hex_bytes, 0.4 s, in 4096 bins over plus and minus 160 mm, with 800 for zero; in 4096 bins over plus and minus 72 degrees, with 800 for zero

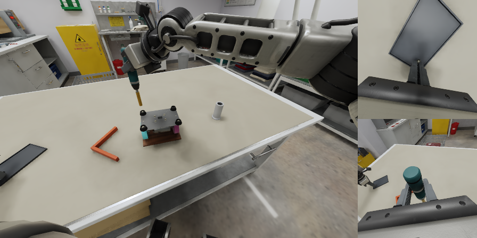R -156 131 398, -73 50 47, 54 0 84, 30. L -596 399 167, 0 100 0, 99 0 14, 3. Base. Head 13 42. Camera 423, 0 67 75, 100 0 0

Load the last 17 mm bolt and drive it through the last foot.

800800800800800800CFB7FB8006F2800800800FFF800800800800800
